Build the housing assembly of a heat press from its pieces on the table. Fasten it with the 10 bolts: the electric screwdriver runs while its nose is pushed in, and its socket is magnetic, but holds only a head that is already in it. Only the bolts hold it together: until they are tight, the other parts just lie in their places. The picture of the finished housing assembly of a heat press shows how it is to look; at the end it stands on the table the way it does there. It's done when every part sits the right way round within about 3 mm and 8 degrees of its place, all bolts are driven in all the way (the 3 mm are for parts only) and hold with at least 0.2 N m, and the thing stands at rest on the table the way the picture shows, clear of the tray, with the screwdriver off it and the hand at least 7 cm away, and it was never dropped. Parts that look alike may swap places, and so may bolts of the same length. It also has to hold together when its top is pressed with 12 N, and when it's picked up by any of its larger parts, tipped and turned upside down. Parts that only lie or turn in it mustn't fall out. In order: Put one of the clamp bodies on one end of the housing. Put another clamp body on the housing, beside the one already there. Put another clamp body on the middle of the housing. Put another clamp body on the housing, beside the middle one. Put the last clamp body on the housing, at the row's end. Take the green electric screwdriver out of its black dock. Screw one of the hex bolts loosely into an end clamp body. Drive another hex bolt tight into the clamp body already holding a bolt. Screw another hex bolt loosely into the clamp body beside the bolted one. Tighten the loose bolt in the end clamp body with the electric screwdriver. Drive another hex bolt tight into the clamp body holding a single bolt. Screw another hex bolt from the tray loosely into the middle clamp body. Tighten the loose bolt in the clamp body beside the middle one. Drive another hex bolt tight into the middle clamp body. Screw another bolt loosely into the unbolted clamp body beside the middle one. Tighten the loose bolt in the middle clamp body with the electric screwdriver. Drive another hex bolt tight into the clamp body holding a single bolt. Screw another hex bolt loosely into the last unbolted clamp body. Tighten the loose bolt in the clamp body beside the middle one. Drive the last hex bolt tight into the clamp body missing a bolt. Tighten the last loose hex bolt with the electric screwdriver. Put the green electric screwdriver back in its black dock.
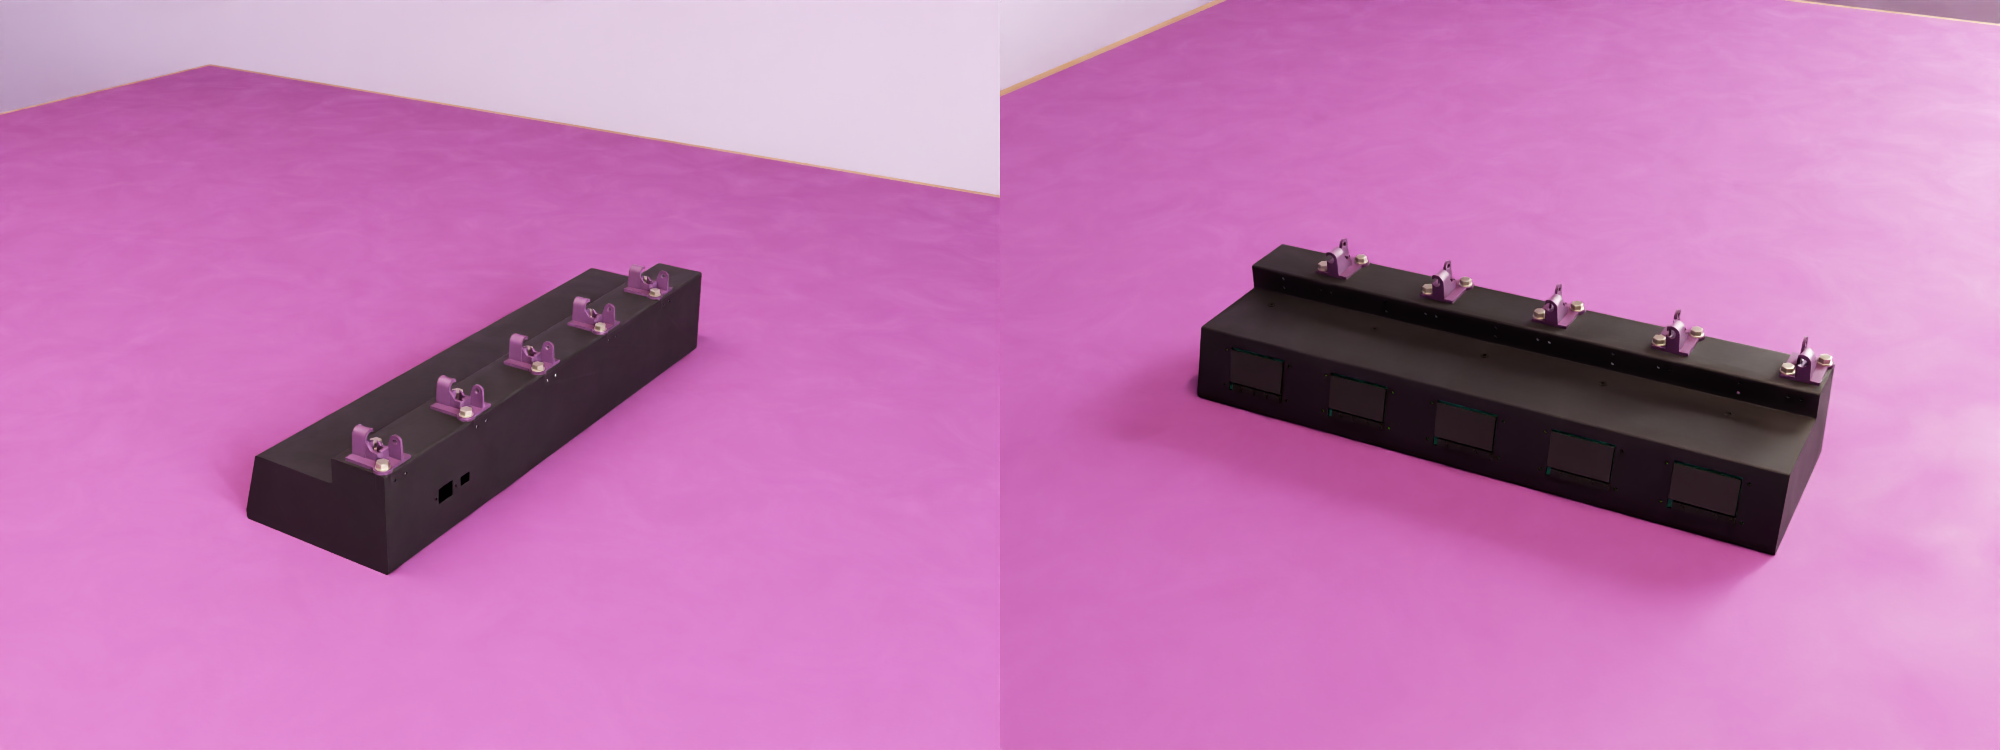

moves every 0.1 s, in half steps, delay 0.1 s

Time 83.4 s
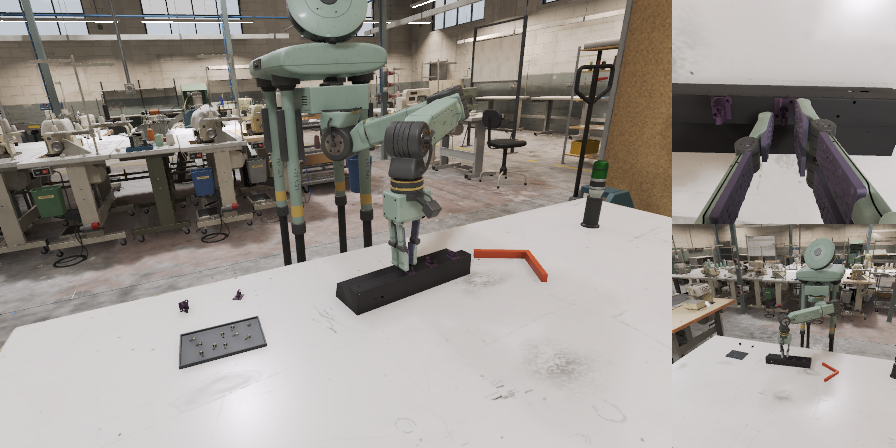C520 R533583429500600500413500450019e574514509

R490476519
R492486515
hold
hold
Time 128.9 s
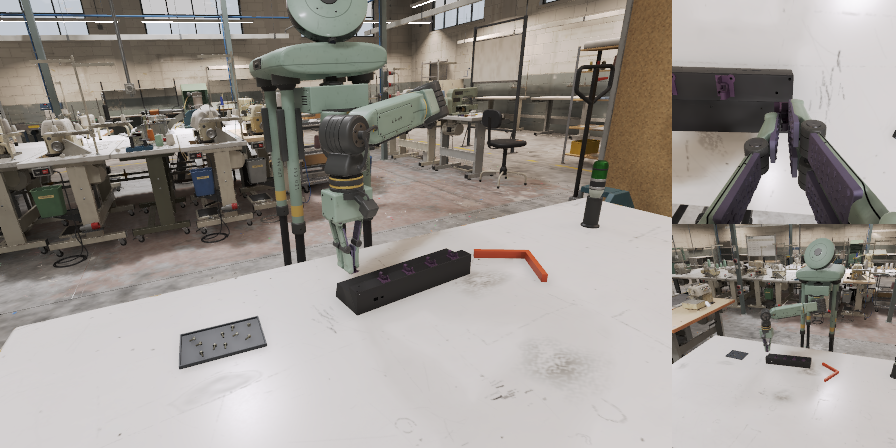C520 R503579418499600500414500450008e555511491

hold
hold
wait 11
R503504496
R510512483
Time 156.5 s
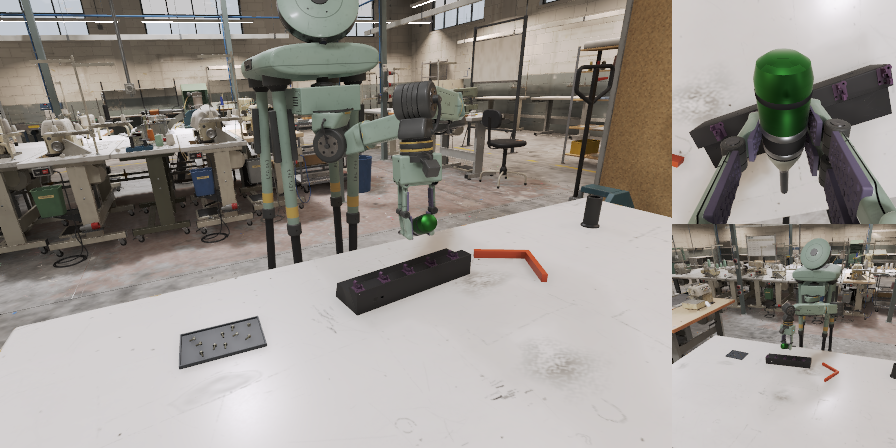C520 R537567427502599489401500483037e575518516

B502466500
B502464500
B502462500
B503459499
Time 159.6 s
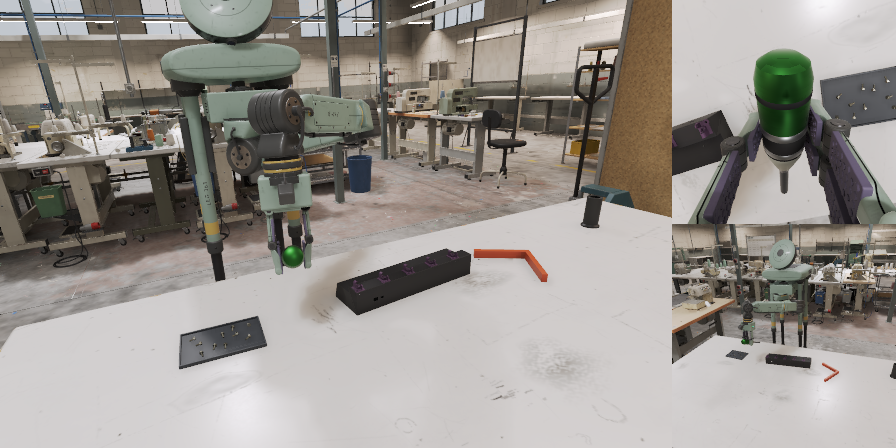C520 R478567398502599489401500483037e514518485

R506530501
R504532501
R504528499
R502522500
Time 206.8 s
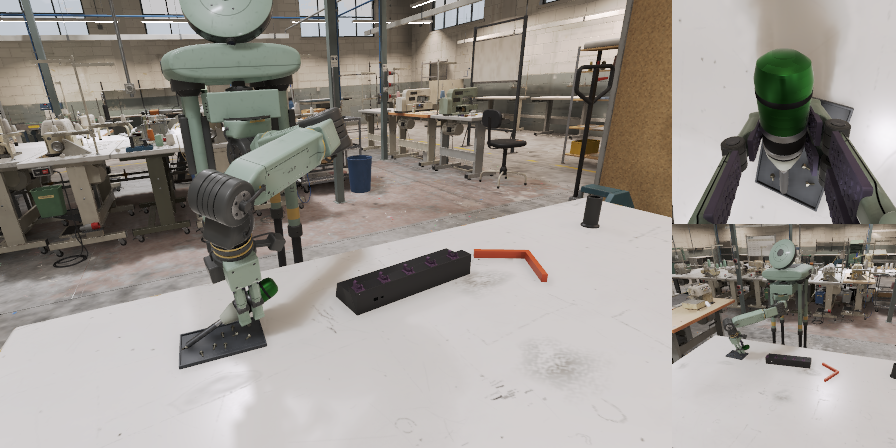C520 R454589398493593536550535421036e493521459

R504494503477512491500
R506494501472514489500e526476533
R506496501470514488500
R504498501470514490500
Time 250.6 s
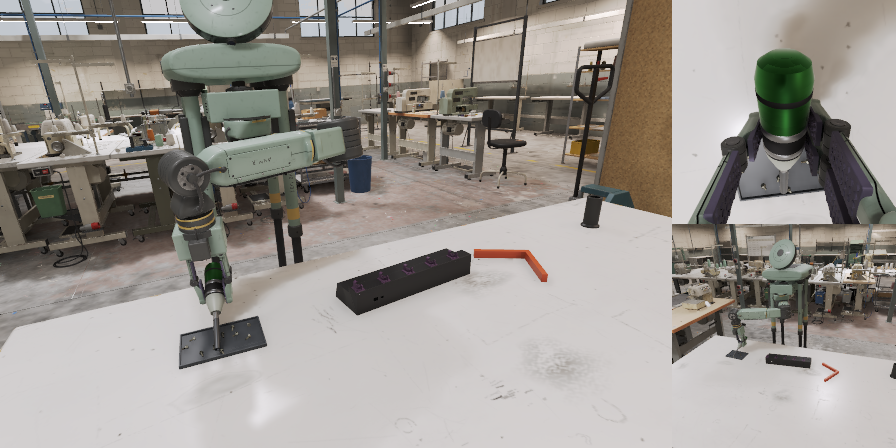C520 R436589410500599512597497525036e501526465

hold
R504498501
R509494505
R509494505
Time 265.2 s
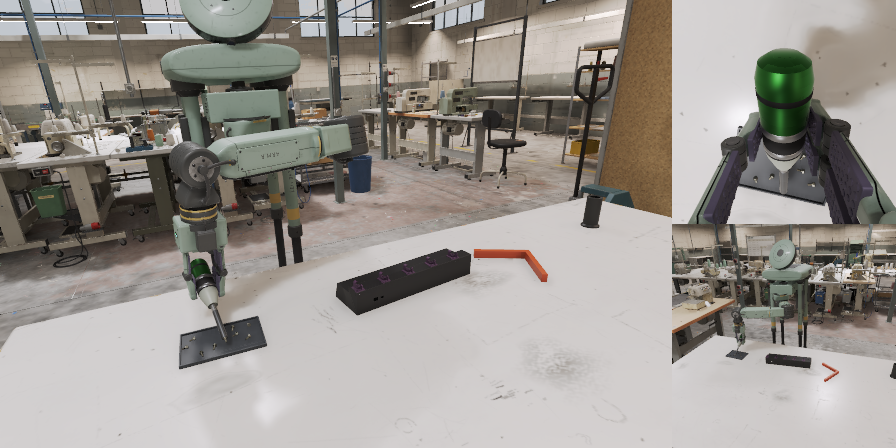C520 R432585412488599506584507555036e505525469

R574454515485460506500
R583458518483454510500
R589462519481452512500
R591462519484454514500
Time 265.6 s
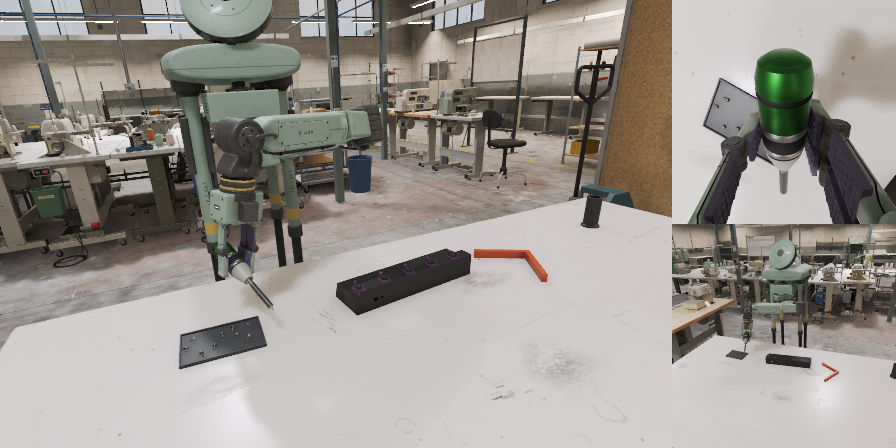C520 R449575415484598489562519576036e516521488

R589464519486456516500
R591466519484456518500
R589470517486458518500
R593470516486458520500
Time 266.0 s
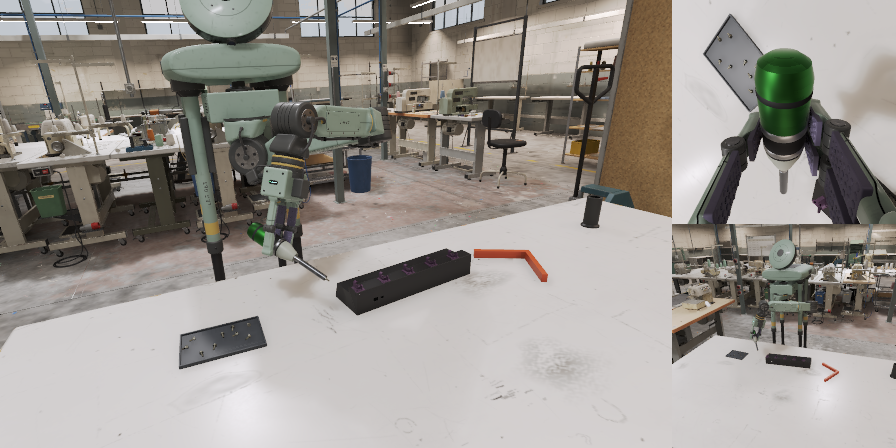C520 R469568419478593470530535589036e524524513

R593472516487458524500
R589474519487460526500
R591474519487460526500
R589472515487462528500
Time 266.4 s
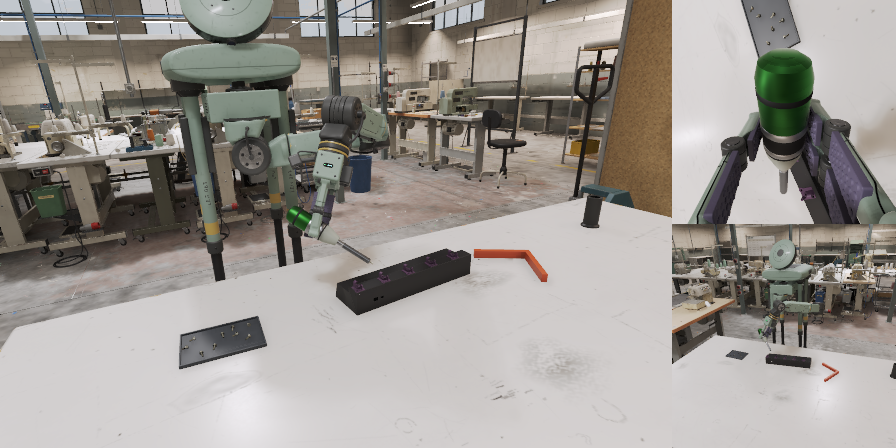C520 R489562423473585454494546588036e526532535

R591472517488462530500
R595472518488462532500
R593474518488464534500
R593476518490466535500
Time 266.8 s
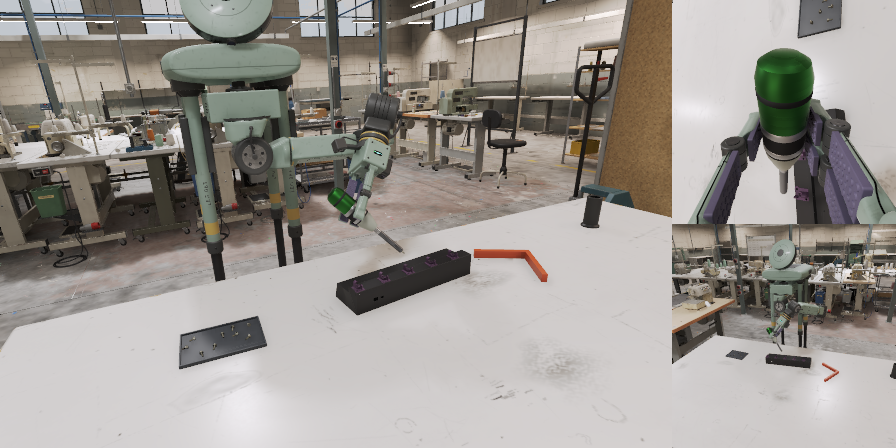C520 R509556427470573439458548577036e524541549

R595478520491468537500
R591482521489470540500e489534524
R593484520489470542500
R591484521489470544500
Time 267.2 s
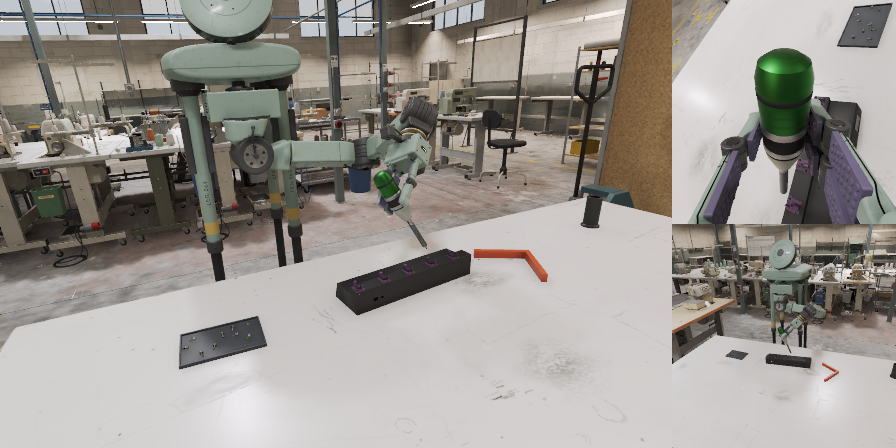C520 R530552431466558426429536560036e521550555

R589484521490472546500
R587486519492476545500
R579494516493480541500
R568500513492484535500
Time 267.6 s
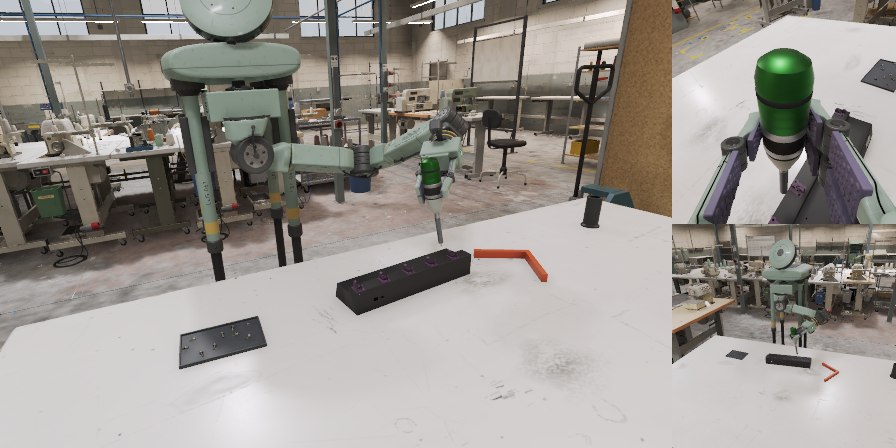C520 R550549436465540416410511543036e520556555

R550506510495490521500
R531514506
R516514502
R504506499500500500500
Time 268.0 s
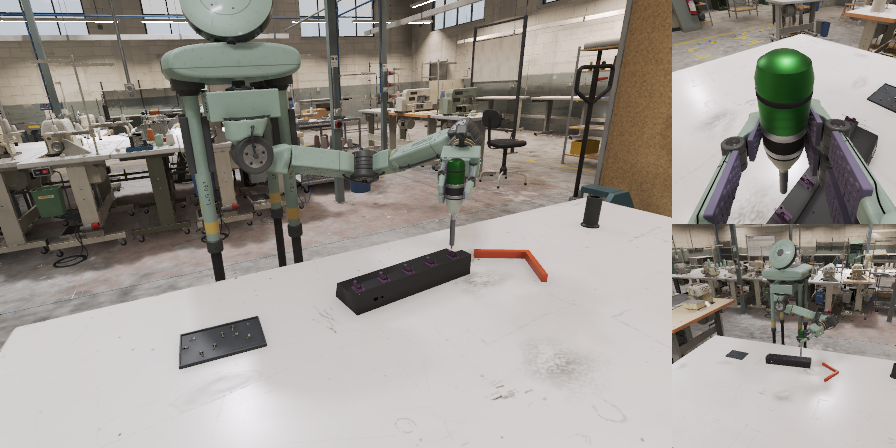C520 R560552438465533412407500537036e520560553

R500498500
hold
hold
hold
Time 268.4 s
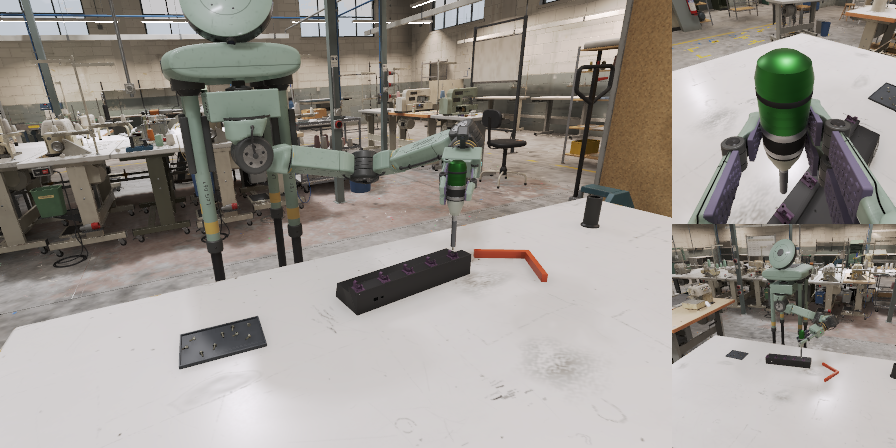C520 R560552438465533412407500537036e520560552

hold
hold
hold
hold
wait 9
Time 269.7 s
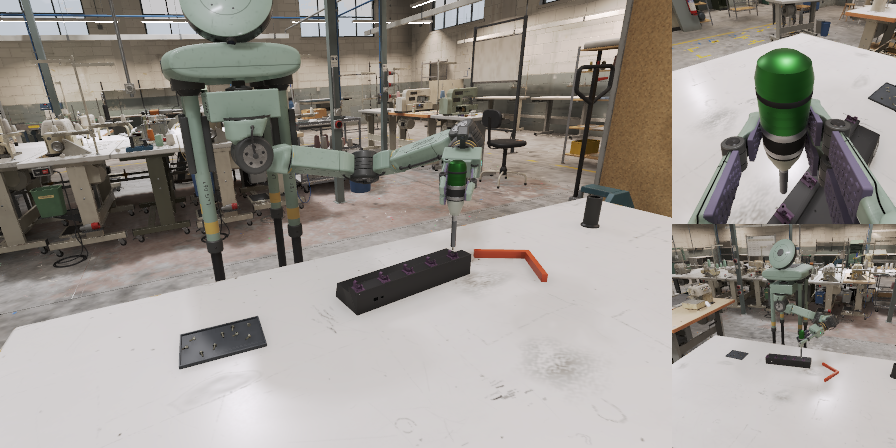C520 R560552438465533412407500537036e520560552

hold
hold
hold
hold
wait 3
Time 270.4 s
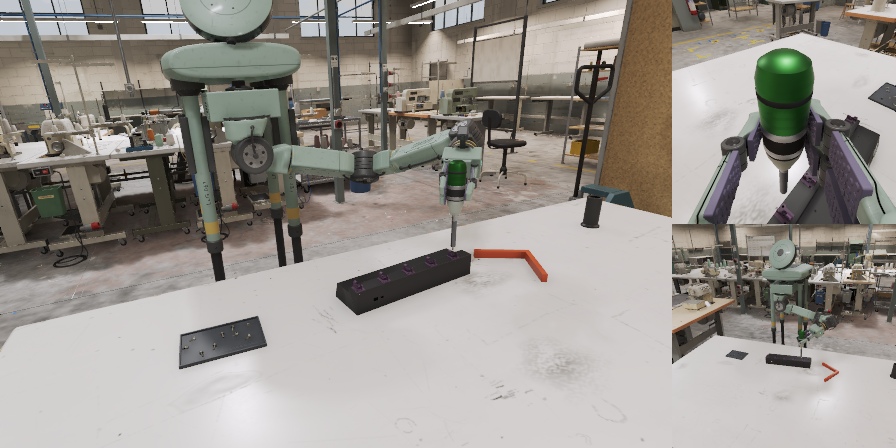C520 R560552438465533412407500537036e520560552

hold
hold
hold
hold
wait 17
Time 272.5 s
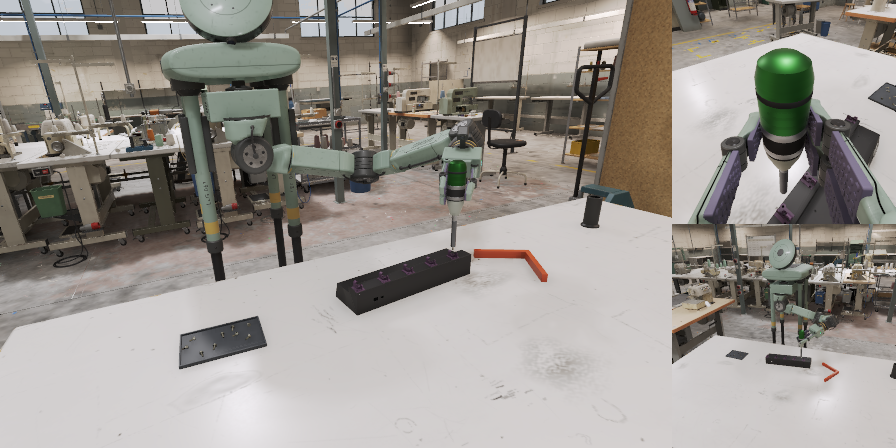C520 R560552438465533412407500537036e520560552

hold
hold
hold
hold
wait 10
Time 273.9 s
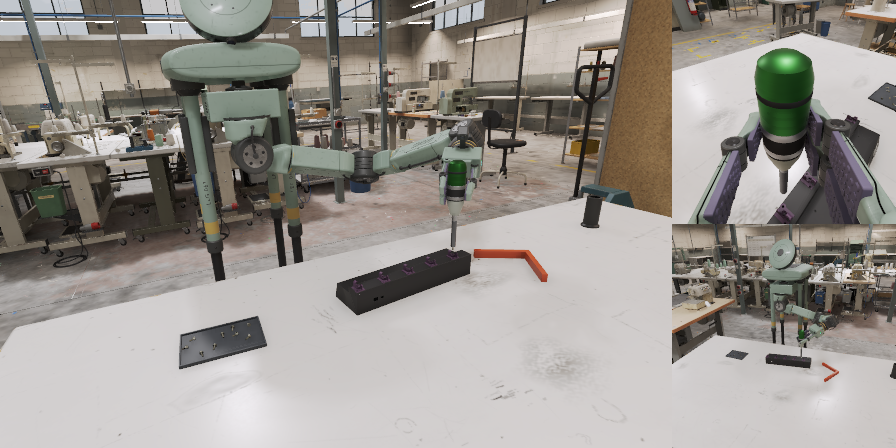C520 R560552438465533412407500537036e520560552

hold
hold
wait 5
R501502504
R501504508
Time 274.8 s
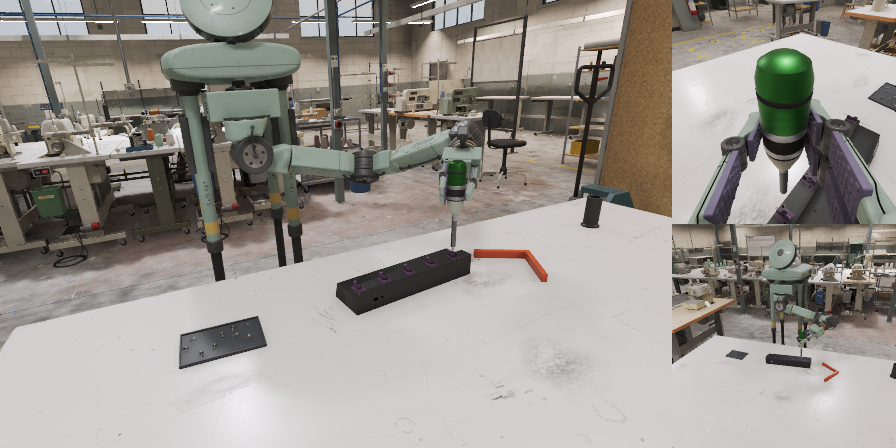C520 R560552438465533412407500537036e520560552

R503506510
R503506508
R503508506
R502508504
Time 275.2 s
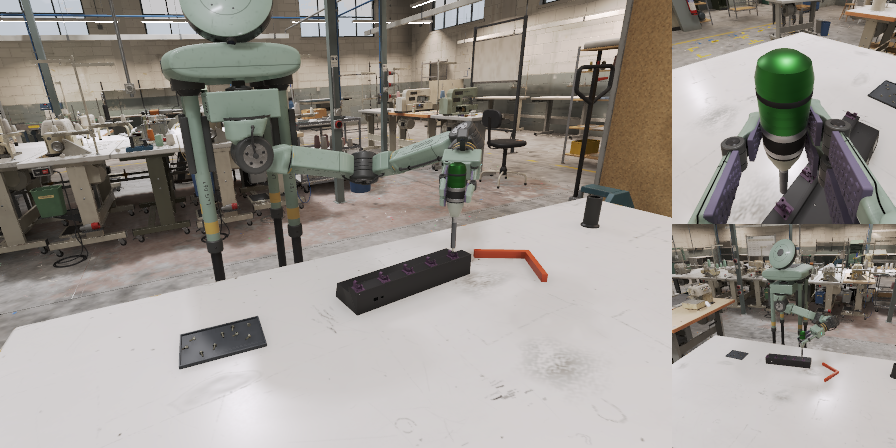C520 R560554439465533412407500537036e520561553

R502508504
R502508504
R502510502
R500508500
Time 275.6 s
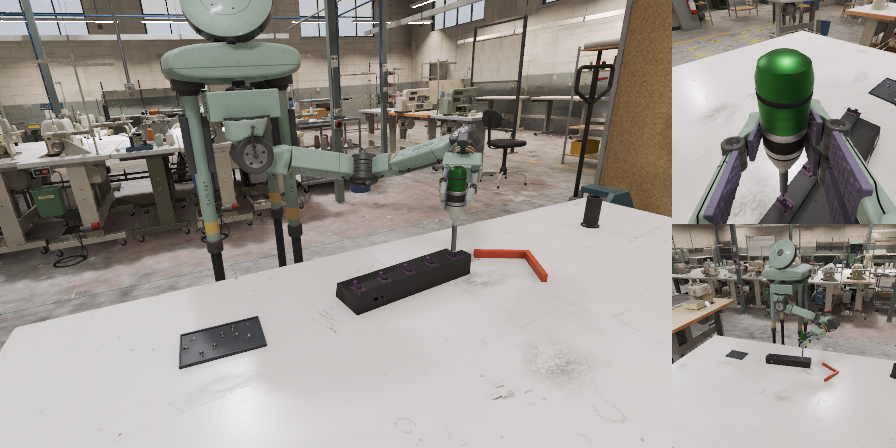C520 R561556440465533412407500537036e520562553

R500506500
hold
R500502502
R500502500
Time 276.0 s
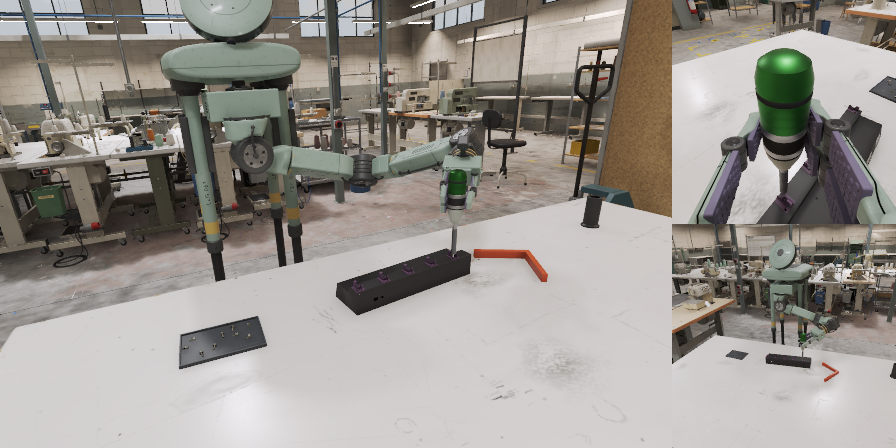C520 R561557440465533412407500537036e519563553

R500502500
R500502500
R500502500
hold
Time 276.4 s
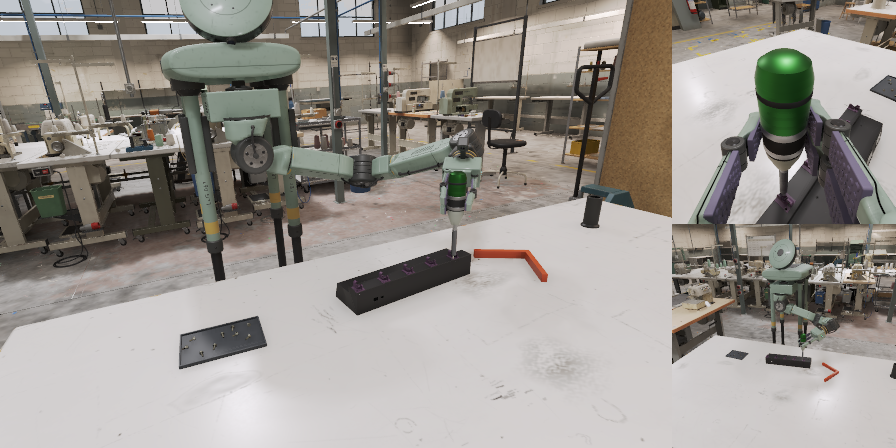C520 R561558440465533412407500537036e519563553

R500502500
hold
R500498500
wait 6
R498498500
R498500502
hold
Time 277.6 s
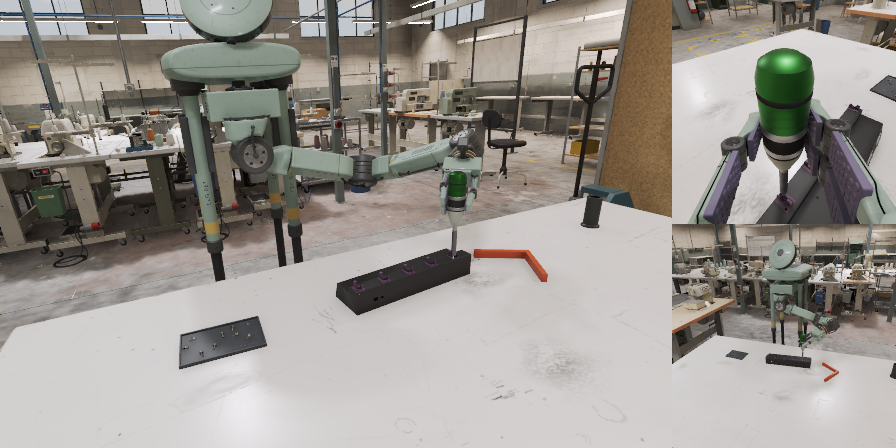C520 R561558440465533412407500537036e519563553

hold
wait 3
R502500500
hold
R500500498
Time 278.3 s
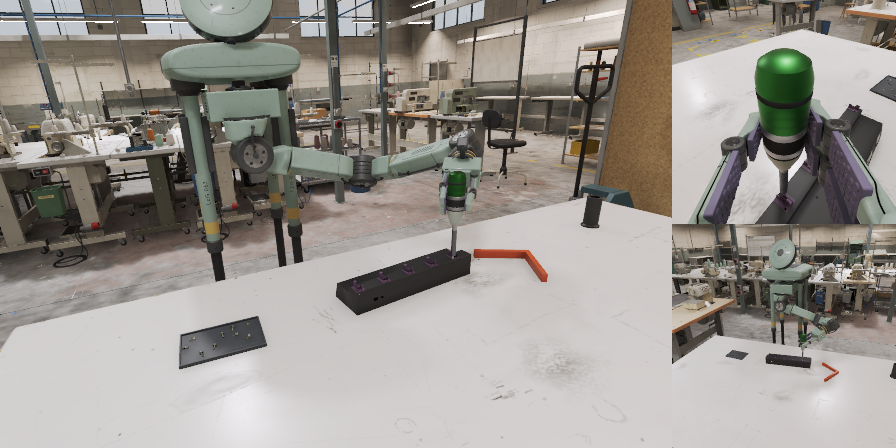C520 R561558440465533412407500537036e519564553

hold
R498496500
R498498500
R498498502
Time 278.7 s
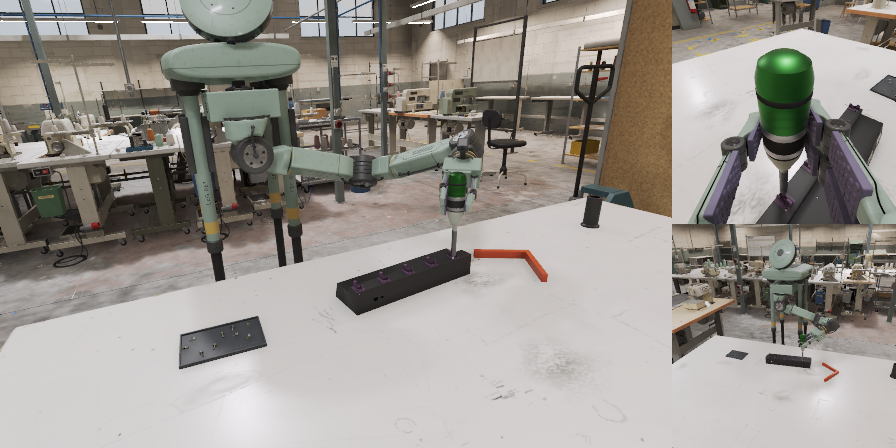C520 R561559440465533413407500537036e519564553

R499500504
hold
R500500502
R502500502
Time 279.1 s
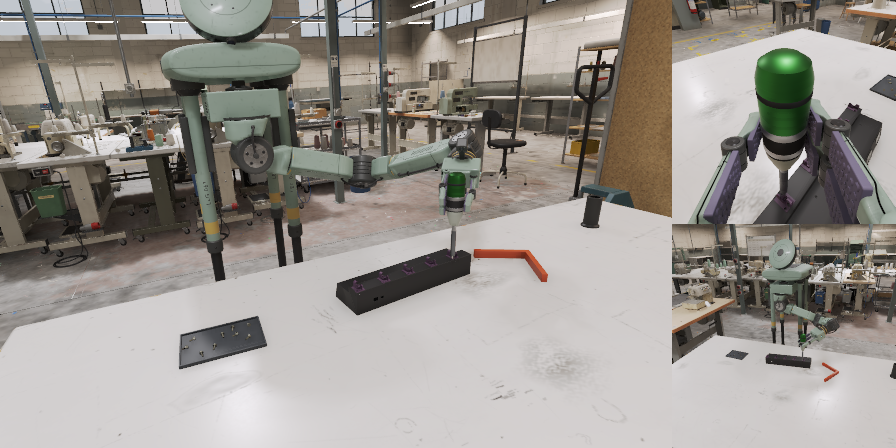C520 R561559440465533412407500537036e519564554

R504500499
hold
R500500498
R500500498
